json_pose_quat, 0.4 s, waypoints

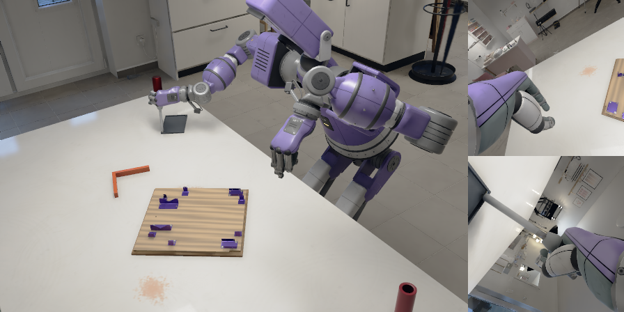R 426 -613 140, 28 -96 -8, 96 28 7, 0, tips 35 64 102, 20 41 64, 5 40 64, -10 38 58. L 471 331 319, 0 0 -100, -97 -25 0, 5, tips 15 -32 124, 15 -62 125, 7 -44 74, -10 -41 66. Base. Camera 1051 1084 983, -42 -72 -55, -84 54 -6
{"right": {"position": [0.426, -0.613, 0.140], "rotation": [0.557, 0.458, 0.573, -0.388], "gripper": 0.000, "thumb": [0.035, 0.064, 0.102], "index": [0.020, 0.041, 0.064], "middle": [0.005, 0.040, 0.064], "ring": [-0.010, 0.038, 0.058]}, "left": {"position": [0.471, 0.331, 0.319], "rotation": [0.000, 0.792, -0.611, 0.000], "gripper": 0.005, "thumb": [0.015, -0.032, 0.124], "index": [0.015, -0.062, 0.125], "middle": [0.007, -0.044, 0.074], "ring": [-0.010, -0.041, 0.066]}, "base": [0.000, 0.000, 0.000]}

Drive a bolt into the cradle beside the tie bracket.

{"right": {"position": [0.426, -0.612, 0.148], "rotation": [0.557, 0.462, 0.569, -0.391], "thumb": [0.034, 0.064, 0.102], "index": [0.021, 0.048, 0.058], "middle": [0.005, 0.047, 0.059], "ring": [-0.011, 0.039, 0.056]}, "left": {"rotation": [-0.002, 0.794, -0.608, -0.001], "gripper": 0.006}}
